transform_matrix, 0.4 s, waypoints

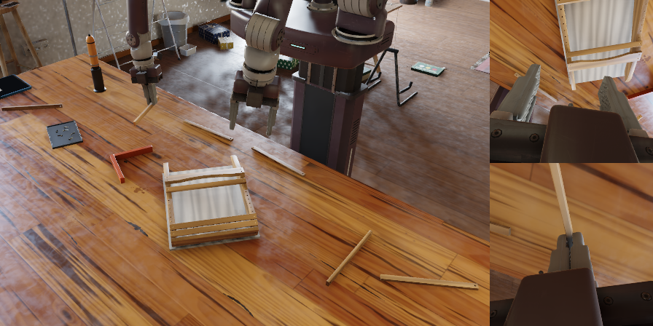R 262 -451 68, 0 14 -99, 51 -85 -12, 6. L 438 157 289, 0 -14 -99, 58 -81 11, 73. Base. Camera 1120 745 825, -61 -54 -58, -67 75 0
right matrix: 0.858 0.513 0.004 0.262 0.508 -0.850 0.141 -0.451 0.076 -0.120 -0.990 0.068; gripper: 0.006
left matrix: 0.818 0.575 -0.002 0.438 0.569 -0.810 -0.141 0.157 -0.082 0.114 -0.990 0.289; gripper: 0.073
base: 0.000 0.000 0.000

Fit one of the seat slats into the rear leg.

right matrix: 0.915 0.404 0.004 0.289 0.386 -0.877 0.287 -0.361 0.120 -0.261 -0.958 0.098; gripper: 0.000
left matrix: 0.373 0.928 0.001 0.447 0.888 -0.357 -0.291 0.132 -0.269 0.109 -0.957 0.279; gripper: 0.065
